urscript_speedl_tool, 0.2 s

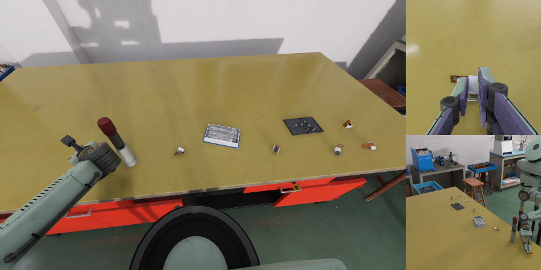R -454 498 316, -76 52 39, 44 -2 90, 12. Base. Camera 554, 0 77 63, 100 0 0

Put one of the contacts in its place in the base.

speedl(in_tool([0.031, 0.005, -0.038, -0.23, -0.54, 0.14]), a=5)
rq_move(254)
set_base([0.000, 0.000, 0.00])
